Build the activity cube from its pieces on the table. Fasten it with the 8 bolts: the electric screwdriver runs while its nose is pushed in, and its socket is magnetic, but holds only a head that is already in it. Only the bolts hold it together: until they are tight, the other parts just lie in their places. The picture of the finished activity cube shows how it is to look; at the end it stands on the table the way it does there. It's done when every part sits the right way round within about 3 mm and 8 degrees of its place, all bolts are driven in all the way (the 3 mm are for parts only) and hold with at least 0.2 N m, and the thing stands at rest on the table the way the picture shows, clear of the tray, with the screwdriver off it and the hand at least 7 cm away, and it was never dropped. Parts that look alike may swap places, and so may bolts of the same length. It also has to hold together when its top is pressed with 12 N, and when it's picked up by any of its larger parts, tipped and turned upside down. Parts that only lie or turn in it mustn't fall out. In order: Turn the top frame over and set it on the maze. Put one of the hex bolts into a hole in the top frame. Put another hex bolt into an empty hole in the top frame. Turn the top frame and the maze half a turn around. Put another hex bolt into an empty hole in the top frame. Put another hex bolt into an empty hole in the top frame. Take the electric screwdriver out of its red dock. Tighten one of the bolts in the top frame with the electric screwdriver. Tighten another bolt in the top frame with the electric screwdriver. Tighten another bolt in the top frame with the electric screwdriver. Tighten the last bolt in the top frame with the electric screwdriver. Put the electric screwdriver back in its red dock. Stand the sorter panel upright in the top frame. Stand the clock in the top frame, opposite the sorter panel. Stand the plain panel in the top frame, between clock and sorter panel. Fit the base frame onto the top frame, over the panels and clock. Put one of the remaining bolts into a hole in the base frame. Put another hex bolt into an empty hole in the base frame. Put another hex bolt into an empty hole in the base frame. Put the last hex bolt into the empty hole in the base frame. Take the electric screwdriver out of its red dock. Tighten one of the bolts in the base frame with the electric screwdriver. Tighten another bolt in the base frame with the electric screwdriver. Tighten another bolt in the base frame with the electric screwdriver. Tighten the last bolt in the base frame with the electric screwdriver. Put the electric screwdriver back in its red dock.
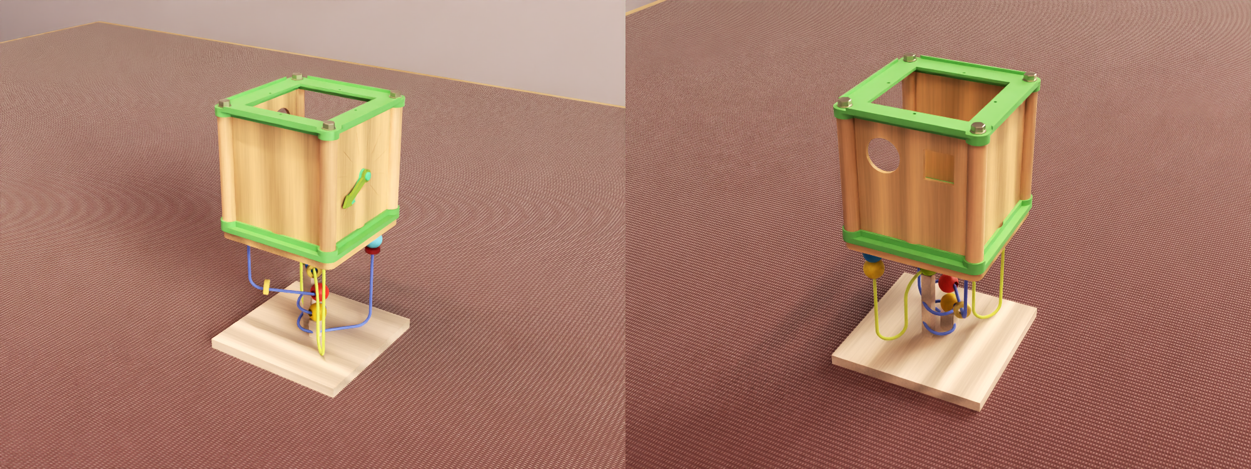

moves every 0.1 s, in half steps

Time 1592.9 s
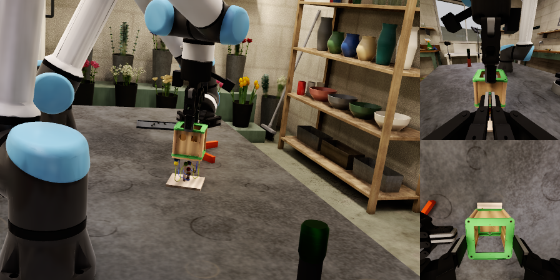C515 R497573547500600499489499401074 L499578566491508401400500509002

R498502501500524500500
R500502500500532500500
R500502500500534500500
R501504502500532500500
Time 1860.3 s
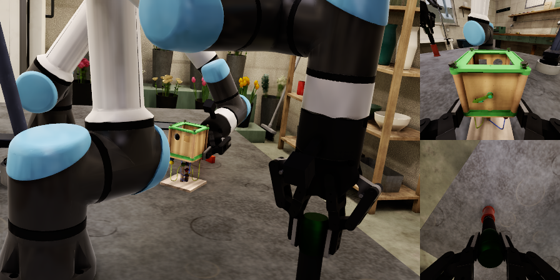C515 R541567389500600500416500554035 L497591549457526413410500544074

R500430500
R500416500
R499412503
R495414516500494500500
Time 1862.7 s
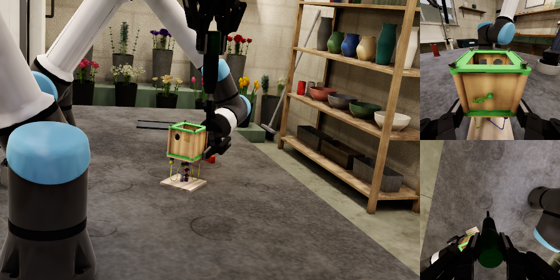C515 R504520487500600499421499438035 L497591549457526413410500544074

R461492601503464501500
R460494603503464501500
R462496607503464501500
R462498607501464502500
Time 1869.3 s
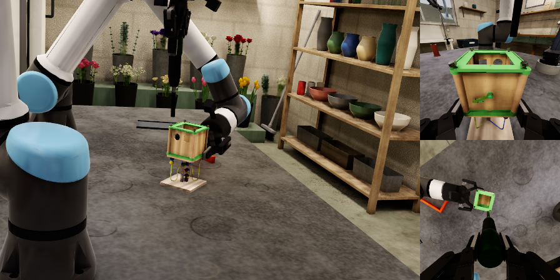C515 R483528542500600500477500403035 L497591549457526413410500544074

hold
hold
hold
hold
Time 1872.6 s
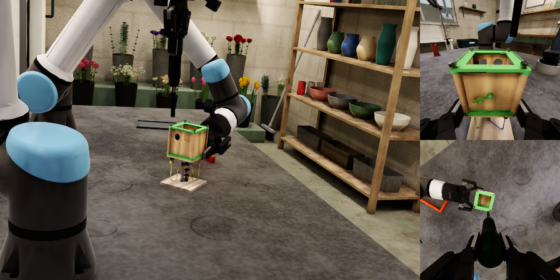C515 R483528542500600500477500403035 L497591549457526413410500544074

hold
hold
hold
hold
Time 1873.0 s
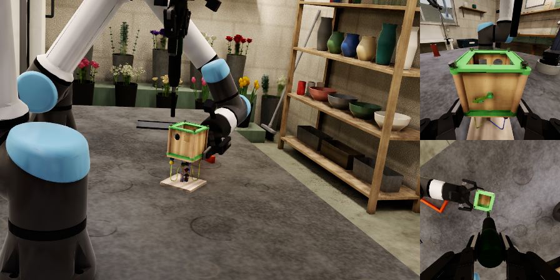C515 R483528542500600500477500403035 L497591549457526413410500544074

hold
hold
hold
hold
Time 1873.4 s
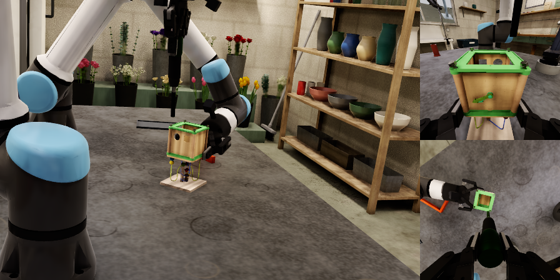C515 R483528542500600500477500403035 L497591549457526413410500544074

hold
hold
hold
hold
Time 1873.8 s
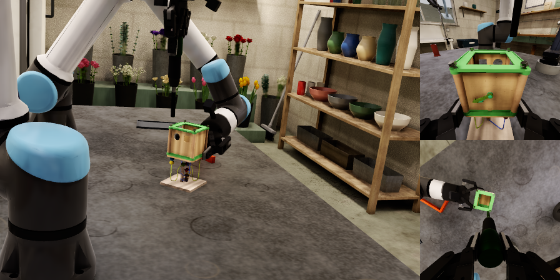C515 R483528542500600500477500403035 L497591549457526413410500544074

hold
hold
hold
hold
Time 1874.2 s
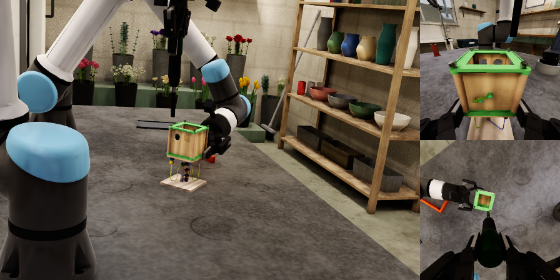C515 R483528542500600500477500403035 L497591549457526413410500544074

hold
hold
hold
hold
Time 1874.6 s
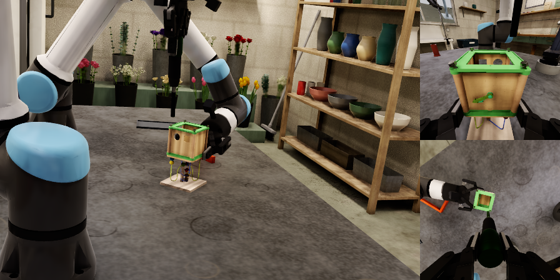C515 R483528542500600500477500403035 L497591549457526413410500544074

hold
hold
hold
hold
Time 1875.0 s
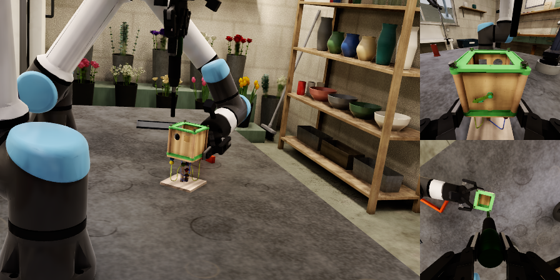C515 R483528542500600500477500403035 L497591549457526413410500544074

hold
hold
hold
hold
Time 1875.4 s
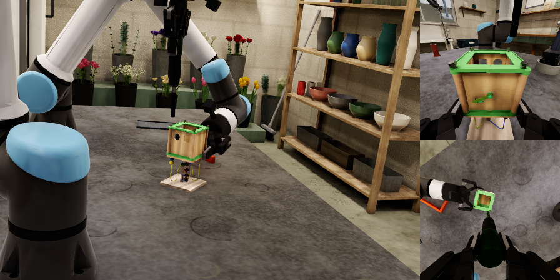C515 R483528542500600500477500403035 L497591549457526413410500544074

hold
hold
hold
hold
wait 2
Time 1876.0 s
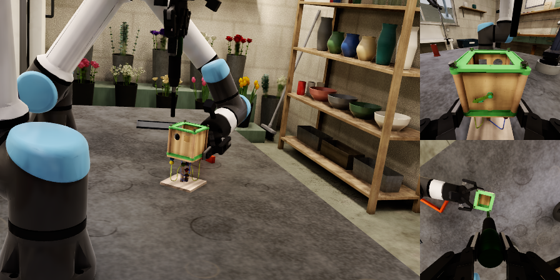C515 R483528542500600500477500403035 L497591549457526413410500544074

hold
hold
hold
hold
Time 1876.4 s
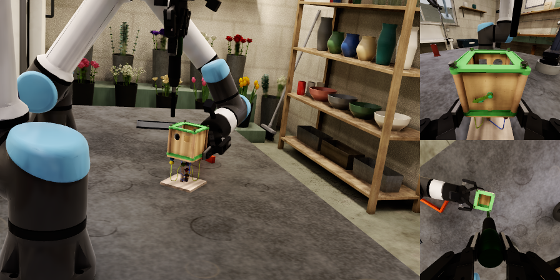C515 R483528542500600500477500403035 L497591549457526413410500544074

hold
hold
hold
hold
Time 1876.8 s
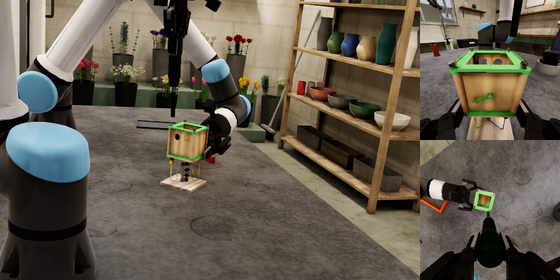C515 R483528542500600500477500403035 L497591549457526413410500544074

hold
hold
hold
hold
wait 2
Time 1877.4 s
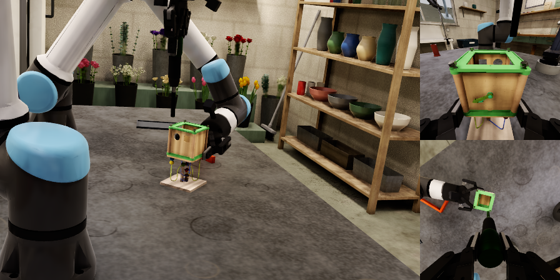C515 R483528542500600500477500403035 L497591549457526413410500544074

hold
hold
hold
hold
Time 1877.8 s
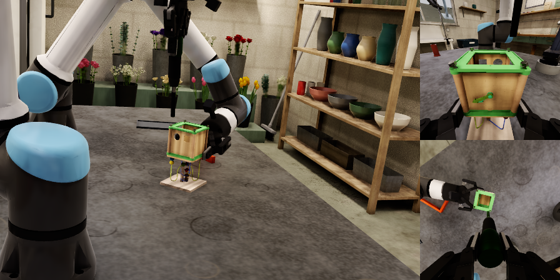C515 R483528542500600500477500403035 L497591549457526413410500544074

hold
hold
hold
hold
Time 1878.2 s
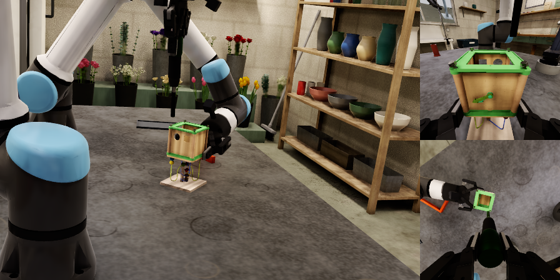C515 R483528542500600500477500403035 L497591549457526413410500544074

hold
hold
hold
hold
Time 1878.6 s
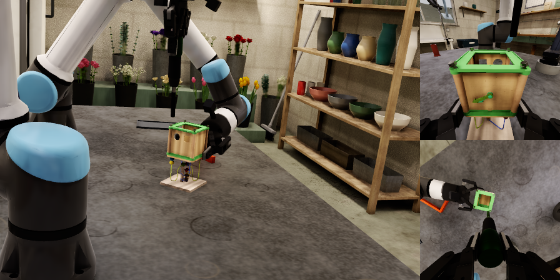C515 R483528542500600500477500403035 L497591549457526413410500544074

R496502502496500502500
R493506504494500506500
R496506505494500506500
hold
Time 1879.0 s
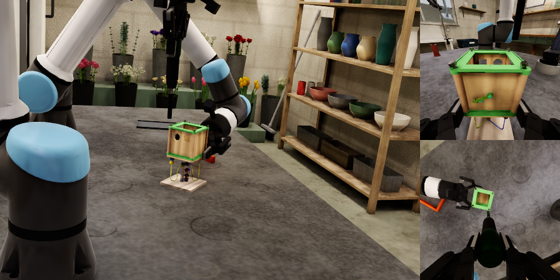C515 R482529543497600496477496403035 L497591549457526413410500544074

R500498500
hold
hold
hold
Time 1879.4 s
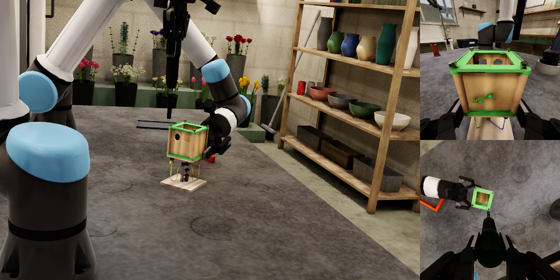C515 R482529543497600496477496403035 L497591549457526413410500544074

hold
hold
hold
hold
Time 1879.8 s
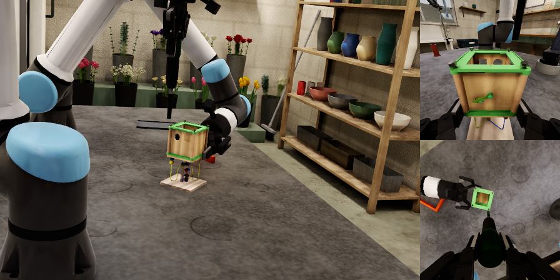C515 R482529543497600496477496403035 L497591549457526413410500544074

hold
hold
hold
hold
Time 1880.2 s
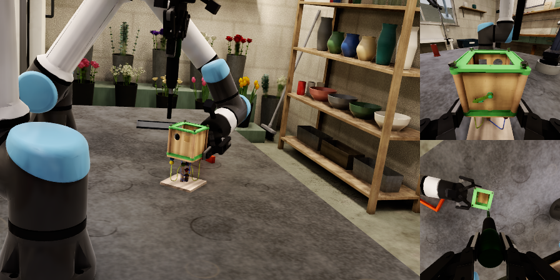C515 R482529543497600496477496403035 L497591549457526413410500544074

hold
hold
hold
hold
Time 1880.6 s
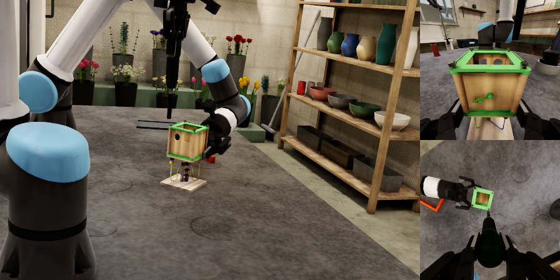C515 R482529543497600496477496403035 L497591549457526413410500544074

hold
hold
hold
hold
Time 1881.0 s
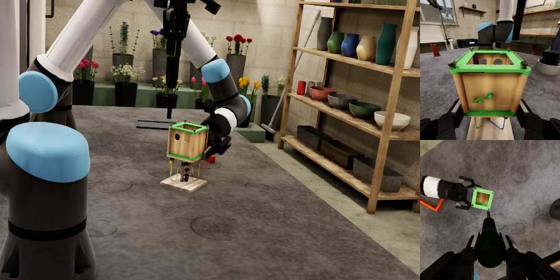C515 R482529543497600496477496403035 L497591549457526413410500544074

hold
hold
hold
hold
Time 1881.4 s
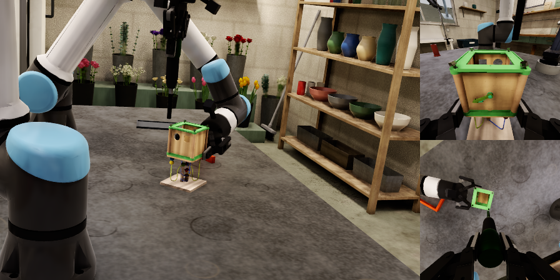C515 R482529543497600496477496403035 L497591549457526413410500544074

hold
hold
hold
hold
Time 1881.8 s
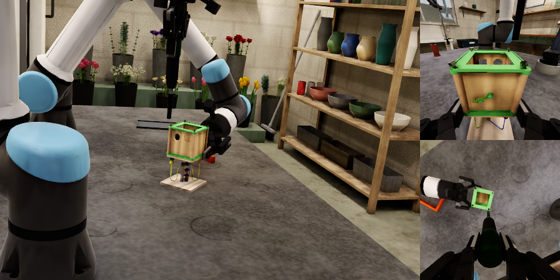C515 R482529543497600496477496403035 L497591549457526413410500544074

hold
hold
hold
hold
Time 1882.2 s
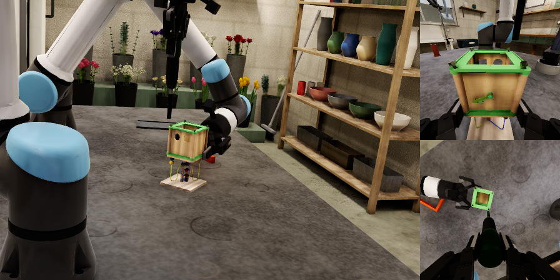C515 R482529543497600496477496403035 L497591549457526413410500544074

hold
hold
hold
hold
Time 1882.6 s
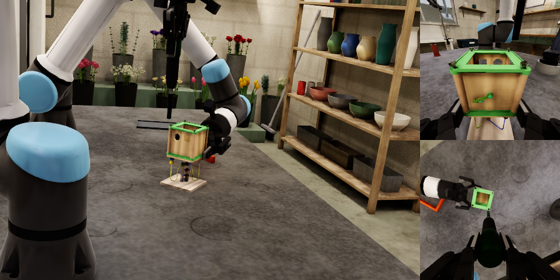C515 R482529543497600496477496403035 L497591549457526413410500544074

hold
hold
hold
hold
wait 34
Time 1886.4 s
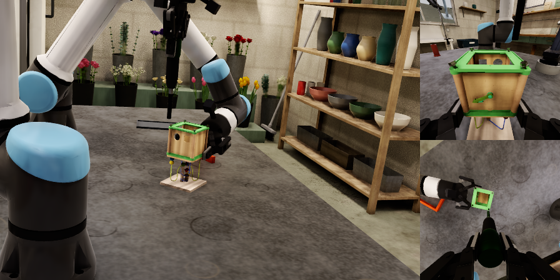C515 R482529543497600496477496403035 L497591549457526413410500544074

hold
hold
hold
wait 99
R504502498
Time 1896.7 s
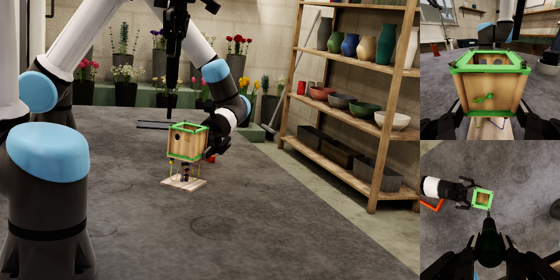C515 R482529543497600496477496403035 L497591549457526413410500544074

R508506498
R508510498
R506512499
R504510500
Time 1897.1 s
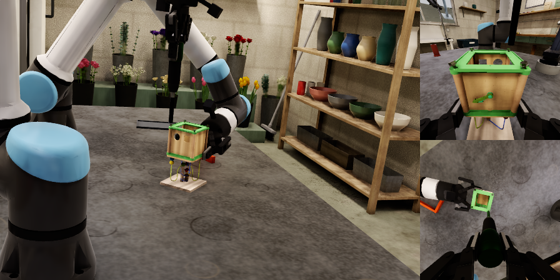C515 R484531542497600496477496403035 L497591549457526413410500544074

R502506499
R500504500
hold
R498504501
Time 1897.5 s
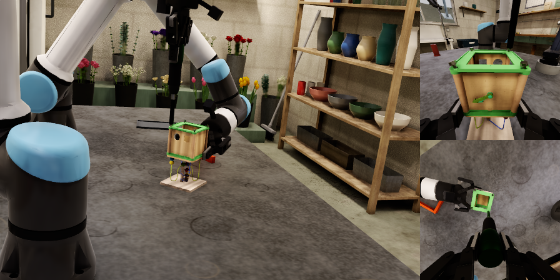C515 R484532542497600496477495403035 L497591549457526413410500544074

R498506501
R500506500
hold
R500506500
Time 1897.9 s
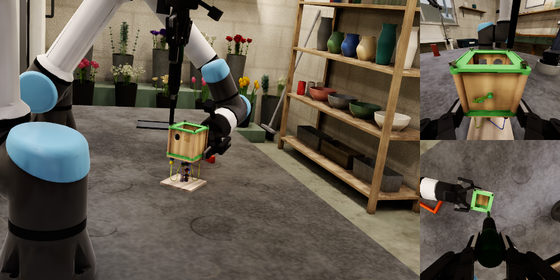C515 R484533542497600496477495403035 L497591549457526413410500544074

hold
hold
hold
hold
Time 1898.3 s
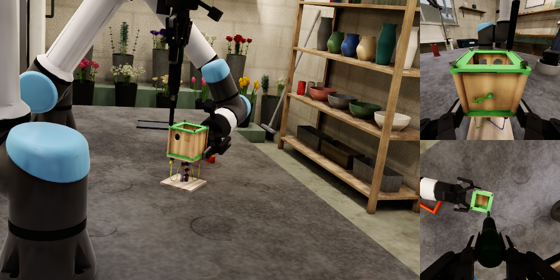C515 R484533542497600496477495403035 L497591549457526413410500544074

hold
hold
R500506500
hold
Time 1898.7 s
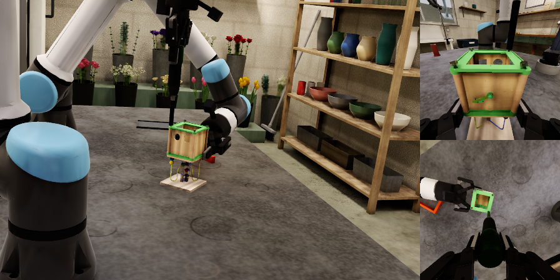C515 R484533542497600496477495403035 L497591549457526413410500544074

R500506500500502500500
hold
R500506500500502500500
hold
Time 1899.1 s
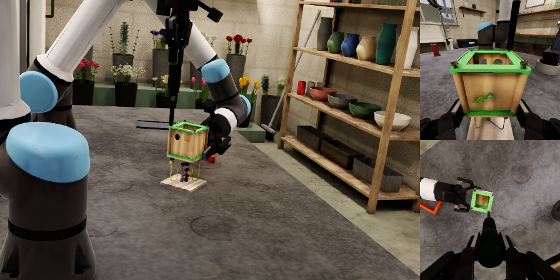C515 R484533542497600496476495403035 L497591549457526413410500544074

R500508500500502500500
hold
R500506500500502500500
hold
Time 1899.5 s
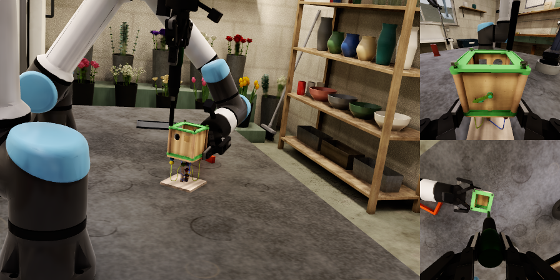C515 R484534542497600496475495403035 L497591549457526413410500544074

R500508500502502499500
R500508500502504499500
hold
R500504500500502500500
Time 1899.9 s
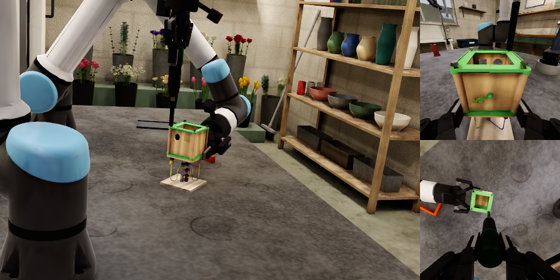C515 R484534542497600496473495404035 L497591549457526413410500544074

hold
R500508500500502500500
hold
R500506500500502500500
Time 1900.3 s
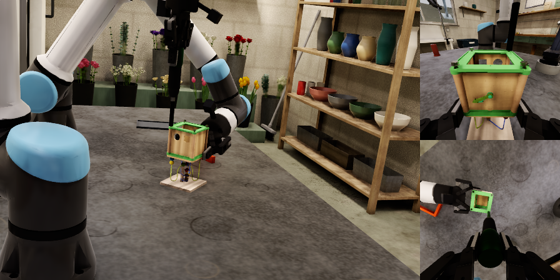C515 R484534542497600496472495404035 L497591549457526413410500544074

hold
R499506498500502500500
hold
R500506500500502500500
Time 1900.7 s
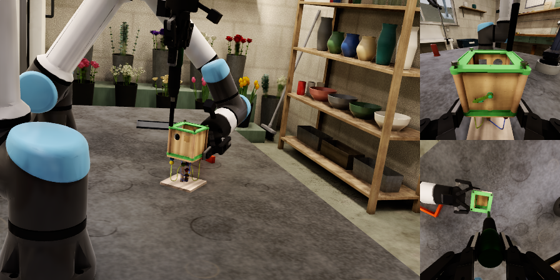C515 R484534542497600496471496404035 L497591549457526413410500544074

R500506500500502500500
R500508500500502500500
R500506500500502500500
R500506500500502500500
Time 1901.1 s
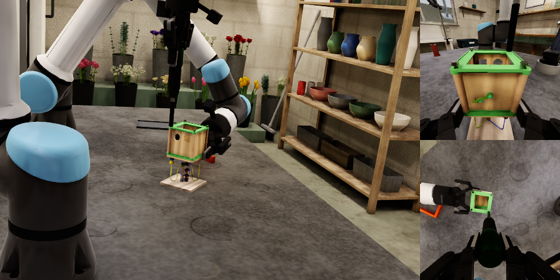C515 R484534542497600496470495405035 L497591549457526413410500544074

R500506500500502500500
R500506500500502500500
R500498500500500500500
hold
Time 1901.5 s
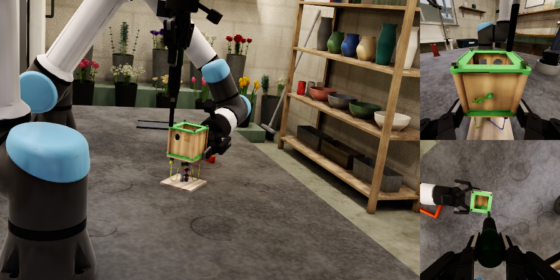C515 R484534542497600496469495405035 L497591549457526414410500544074

hold
hold
hold
hold
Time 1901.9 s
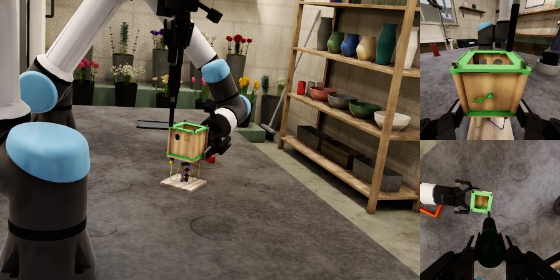C515 R484534542497600496470495405035 L497591549457526413410500544074

hold
hold
hold
hold
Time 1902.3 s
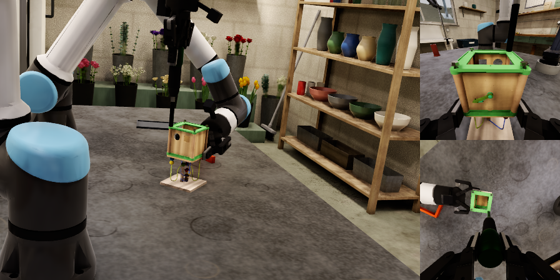C515 R484534542497600496470495405035 L497591549457526413410500544074

hold
hold
hold
hold
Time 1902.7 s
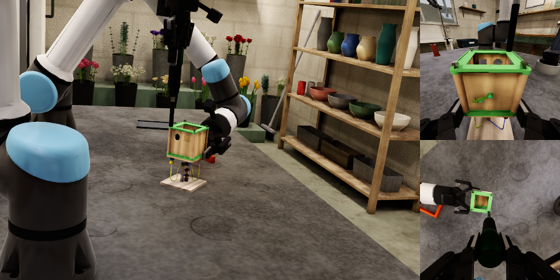C515 R484534542497600496470495405035 L497591549457526413410500544074

hold
hold
hold
hold
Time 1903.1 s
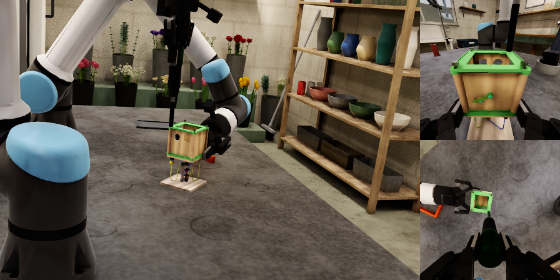C515 R484534542497600496470495405035 L497591549457526413410500544074

hold
hold
hold
hold
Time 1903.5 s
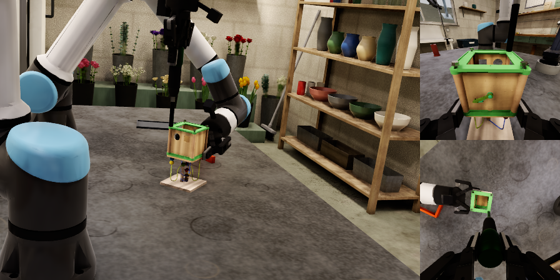C515 R484534542497600496470495405035 L497591549457526413410500544074

hold
hold
hold
hold
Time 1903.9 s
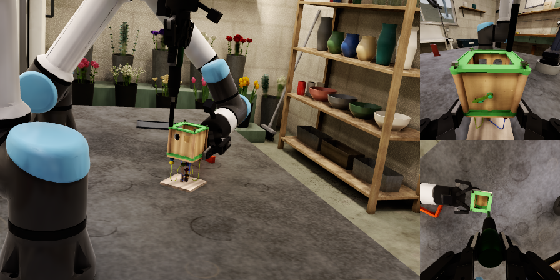C515 R484534542497600496470495405035 L497591549457526413410500544074

hold
hold
hold
hold
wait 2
